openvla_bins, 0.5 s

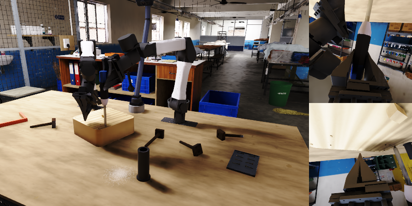R -307 68 951, -8 93 -36, 99 5 -11, 0. L -206 -65 872, -74 55 -39, 60 27 -75, 34. Camera 1220, 2 -95 -30

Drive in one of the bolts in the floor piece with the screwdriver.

128 128 128 128 128 128 0 127 129 125 125 128 127 80
